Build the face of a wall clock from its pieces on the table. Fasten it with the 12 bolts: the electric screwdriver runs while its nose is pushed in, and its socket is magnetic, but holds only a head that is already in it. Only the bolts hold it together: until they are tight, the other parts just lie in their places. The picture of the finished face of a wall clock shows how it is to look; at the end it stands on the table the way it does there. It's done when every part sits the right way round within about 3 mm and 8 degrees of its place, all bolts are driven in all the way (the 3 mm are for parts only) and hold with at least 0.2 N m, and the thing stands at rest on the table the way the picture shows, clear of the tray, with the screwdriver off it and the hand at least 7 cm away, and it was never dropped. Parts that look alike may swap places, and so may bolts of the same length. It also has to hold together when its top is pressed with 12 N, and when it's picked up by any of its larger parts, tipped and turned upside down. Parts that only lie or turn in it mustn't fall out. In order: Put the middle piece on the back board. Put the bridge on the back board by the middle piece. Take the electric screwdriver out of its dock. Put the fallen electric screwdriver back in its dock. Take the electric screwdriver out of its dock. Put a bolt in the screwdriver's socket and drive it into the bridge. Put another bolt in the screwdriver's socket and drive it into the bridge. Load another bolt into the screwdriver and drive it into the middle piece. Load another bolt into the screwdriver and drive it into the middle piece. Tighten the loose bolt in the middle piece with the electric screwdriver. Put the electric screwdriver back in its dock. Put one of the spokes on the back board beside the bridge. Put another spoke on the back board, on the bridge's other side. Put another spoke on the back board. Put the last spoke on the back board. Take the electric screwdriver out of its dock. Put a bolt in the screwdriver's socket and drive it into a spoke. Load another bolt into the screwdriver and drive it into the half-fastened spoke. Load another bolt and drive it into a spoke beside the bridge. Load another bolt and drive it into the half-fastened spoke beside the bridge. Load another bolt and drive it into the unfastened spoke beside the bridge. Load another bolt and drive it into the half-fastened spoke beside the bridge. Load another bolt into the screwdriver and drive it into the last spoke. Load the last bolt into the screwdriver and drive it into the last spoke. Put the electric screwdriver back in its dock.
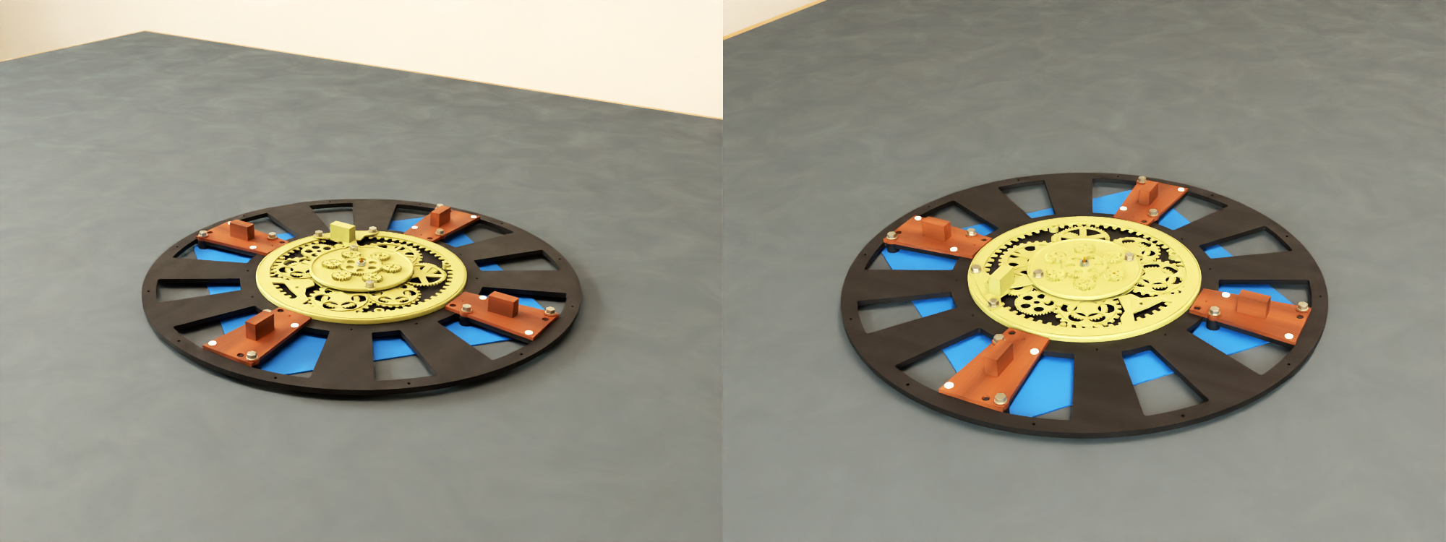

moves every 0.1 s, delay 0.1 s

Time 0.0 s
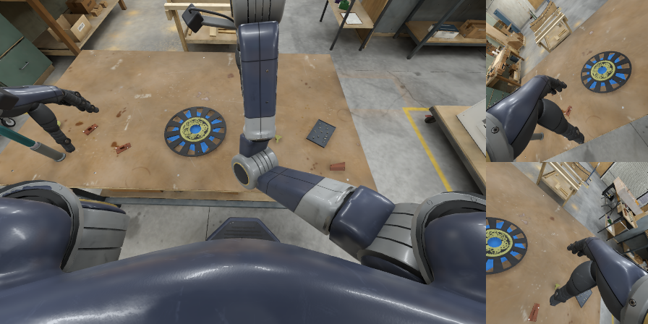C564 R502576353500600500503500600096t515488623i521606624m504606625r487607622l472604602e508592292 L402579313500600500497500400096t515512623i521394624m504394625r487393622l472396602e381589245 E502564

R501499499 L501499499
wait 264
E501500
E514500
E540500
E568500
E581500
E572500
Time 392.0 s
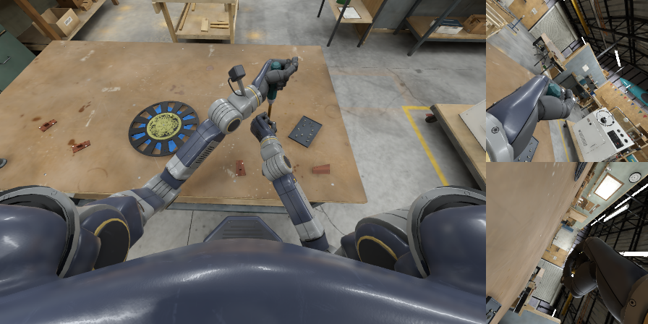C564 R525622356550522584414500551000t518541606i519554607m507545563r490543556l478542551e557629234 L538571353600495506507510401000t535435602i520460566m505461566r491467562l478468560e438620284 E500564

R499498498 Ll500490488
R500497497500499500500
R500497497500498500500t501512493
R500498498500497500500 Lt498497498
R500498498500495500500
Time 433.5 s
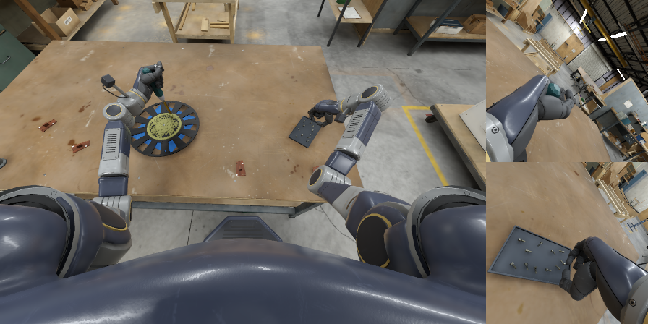C564 R581643369500600500437500578002t517535606i519559608m506544574r490540566l479539559e564617288 L431597392587501549549507413000t535435602i520460566m505461566r491467562l478468560e409616268 E500564

L501492499
L500493499
L500495499
Lr499491493
hold
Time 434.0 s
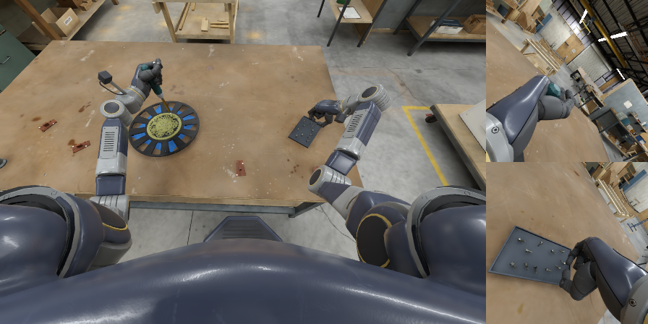C564 R581643369500600500437500578002t517535606i519559608m506544574r490540566l479539559e564617288 L432594392587501549549507413000t535435602i520460566m505461566r490467562l478468559e408615268 E500564

hold
hold
hold
Lr500491493
hold
hold
hold
Lm500494489
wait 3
Lr499492493
hold
Ll501491490
hold
hold
Lr498491493
hold
Lt499497497
Ll500492490
hold
hold
L500499498r499491493
L500500498t499498499
L500502499
L500503499
L500503499
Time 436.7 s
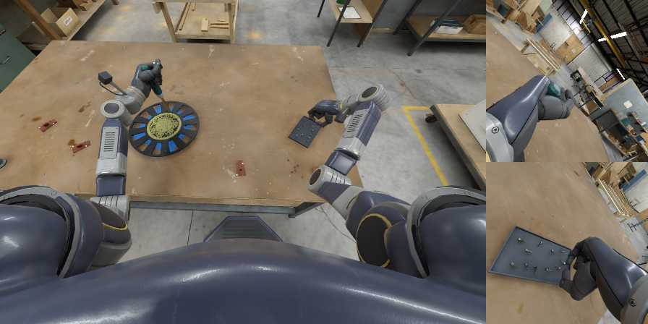C564 R581643369500600500437500578002t517535606i519559608m506544574r490540566l479539559e564617288 L431595391587501549549507413000t534435601i520460566m505461566r490467562l478468560e408616268 E500564

L501503499
L501502499r500491493
hold
hold
Lt499498499
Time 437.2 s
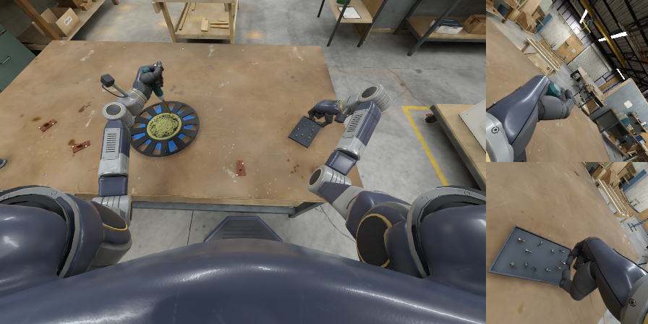C564 R581643369500600500437500578002t517535606i519559608m506544574r490540566l479539559e564617288 L431596392587501549549507413000t535435602i520460566m506461566r491467563l478468559e409616268 E500564

hold
hold
Lm500494490
Lr499492493
hold
hold
hold
Lr498491493
Lt500497499
hold
Lm500494489
hold
hold
Lt499497498r499491493
Ll500492490
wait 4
Lt499497497r500491493
hold
L500500499m499495489
L500503499
L501505499
L501505498
L500506499
Lr499492493
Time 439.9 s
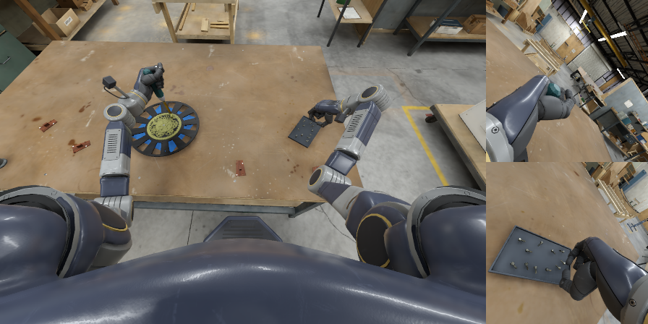C564 R581643369500600500437499578002t517535606i519559608m506544574r490540566l479539559e564617289 L431598392587501549549508413000t535434601i520460566m505461566r491467563l478468559e410617268 E500564

Lt499498499
Lr498492493
hold
Lm500495489
hold
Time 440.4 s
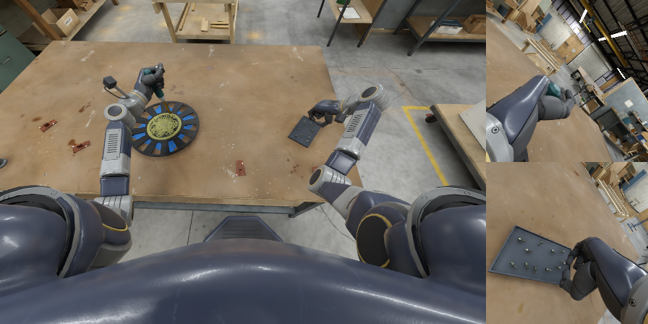C564 R581643369500600500437500578002t517535606i519559608m506544574r490540566l479539559e564617289 L431598392587502549549507413000t535435602i520460566m505461566r490467562l478468559e410617268 E500564

hold
hold
Lm500495488
hold
hold
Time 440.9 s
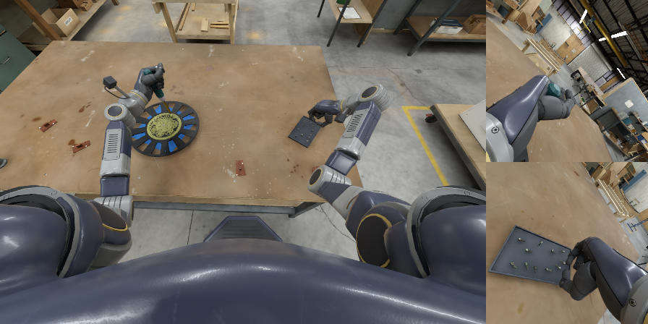C564 R581643369500600500437499578002t517535606i519559608m506544574r490540566l479539559e564617289 L431598392587502549549508413000t535435602i520460566m505461566r490467562l478468559e410617268 E500564

hold
L499500499r500491493
L499498499
L499498499
L500497498
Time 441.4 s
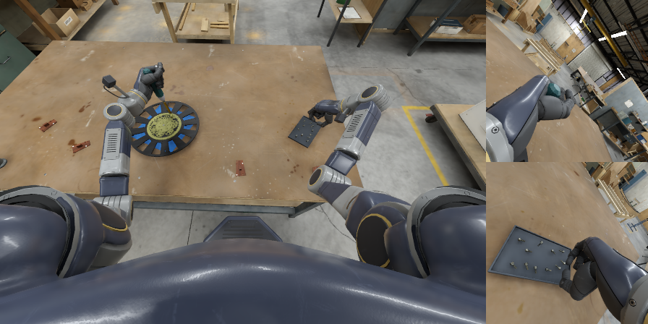C564 R581643369500600500437500578002t517535606i519559608m506544574r490540566l479539559e564617289 L431598392587502549549507413000t535435602i520460566m506461566r491467562l478468559e410617268 E500564

L500497498
hold
hold
Lr499492493
hold
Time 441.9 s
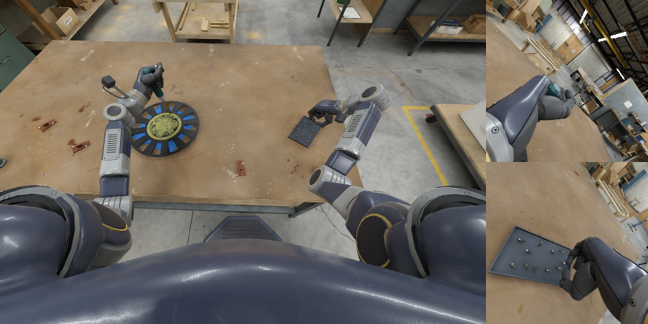C564 R581643369500600500437500578002t517535606i519559608m506544574r490540566l479539559e564617288 L431597391587501549549507413000t535435602i520460566m506461566r491467562l478468559e410617268 E500564

Lt499497499
hold
Ll501491491
hold
Lr498491493
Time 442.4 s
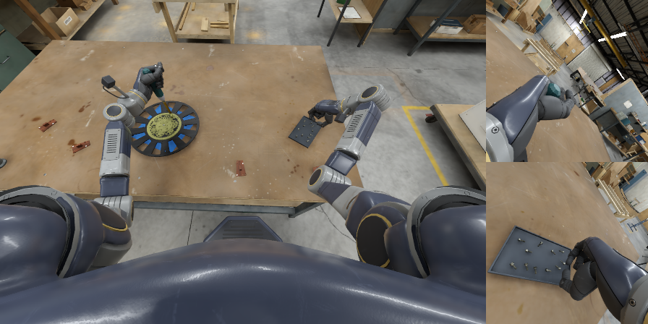C564 R581643369500600500437500578002t517535606i519559608m506544574r490540566l479539559e564617288 L431597391587501549549507413000t535435602i520459566m506461566r491467562l478468560e410617268 E500564

hold
hold
hold
Ll500492490
hold
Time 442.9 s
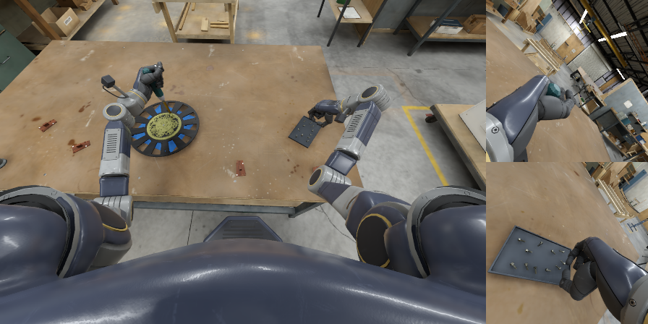C564 R581643369500600500437500578002t517535606i519559608m506544574r490540566l479539559e564617288 L431597391587501549549507413000t535435602i520459566m505461566r490467562l478468560e410617268 E500564

Lt499497497r499491493
hold
hold
hold
Lr500491493
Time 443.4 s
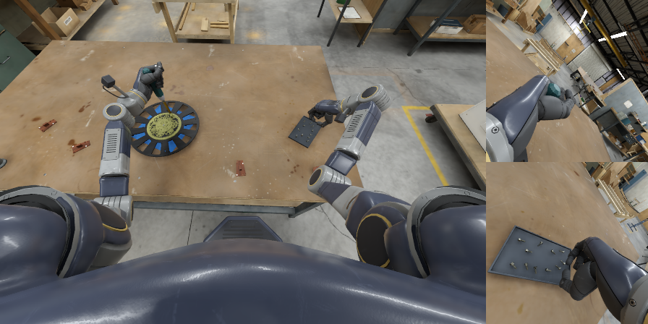C564 R581643369500600500437500578002t517535606i519559608m506544574r490540566l479539559e564617288 L431597391587501549549507413000t535434601i520459566m505461566r490467562l478468560e410617268 E500564

hold
hold
hold
Lt499497499
hold
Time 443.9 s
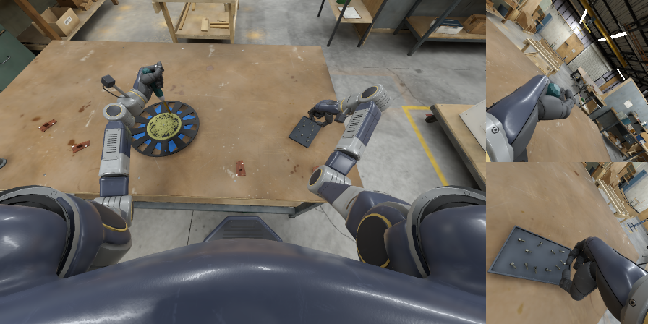C564 R581643369500600500437500578002t517535606i519559608m506544574r490540566l479539559e564617288 L431597391587501549549507413000t535434601i520459566m505461566r491467562l478468560e410617268 E500564

hold
Lt499497498r499492493
hold
hold
hold
